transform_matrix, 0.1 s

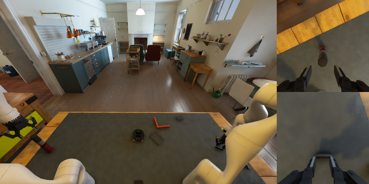R 294 -677 50, 0 0 -100, -46 -89 0, 34. L 271 731 276, 0 0 -100, 91 -42 0, 57. Camera -72 0 843, 82 0 -58, 0 -100 0
right matrix: 0.889 -0.458 0.000 0.294 -0.458 -0.889 0.003 -0.677 -0.001 -0.003 -1.000 0.050; gripper: 0.034
left matrix: 0.421 0.907 0.001 0.271 0.907 -0.421 0.001 0.731 0.001 0.001 -1.000 0.276; gripper: 0.057

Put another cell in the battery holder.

right matrix: 0.889 -0.458 0.000 0.295 -0.458 -0.889 0.003 -0.679 -0.001 -0.003 -1.000 0.047
left matrix: 0.421 0.907 0.003 0.271 0.907 -0.421 0.000 0.731 0.002 0.002 -1.000 0.276
